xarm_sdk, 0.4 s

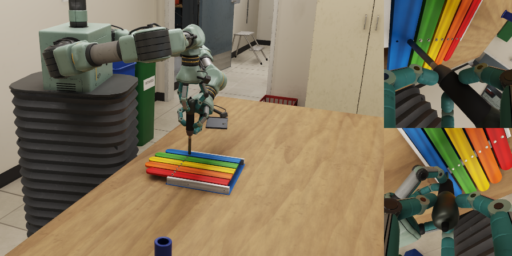R 445 -88 968, 0 -1 -100, -96 -27 0, 28, tips 0 -25 144, 18 9 143, -18 10 143. L 448 -86 886, -30 -75 -59, 70 -59 40, 30, tips 0 24 132, 20 -11 131, -19 -12 132. Base. Camera 623 -1558 1421, -11 94 -34, 99 12 2
right.set_servo_cartesian([444.6, -88.0, 967.6, -179.9, -0.5, -74.3])
right.set_gripper_position(168)
right.move_thumb(0.0, -25.2, 143.9)
right.move_index(18.0, 9.3, 143.0)
right.move_middle(-18.0, 10.0, 142.6)
left.set_servo_cartesian([447.7, -85.9, 886.2, 146.1, 44.4, 24.4])
left.set_gripper_position(179)
left.move_thumb(0.0, 24.0, 132.5)
left.move_index(19.6, -11.1, 130.9)
left.move_middle(-19.1, -11.8, 131.8)
base.move(0.0, 0.0, 0.0)

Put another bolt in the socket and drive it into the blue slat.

right.set_servo_cartesian([444.4, -88.0, 962.3, -180.2, -0.6, -74.4])
right.set_gripper_position(79)
right.move_thumb(-1.0, -10.2, 137.1)
right.move_index(4.3, 0.7, 135.6)
right.move_middle(-2.2, -1.2, 132.9)
left.set_servo_cartesian([447.5, -85.8, 885.9, 145.9, 44.6, 24.3])
left.set_gripper_position(92)
left.move_thumb(0.0, 16.0, 127.4)
left.move_index(10.6, -5.1, 125.9)
left.move_middle(-11.1, -4.8, 125.8)
base.move(0.0, -0.2, 0.0)
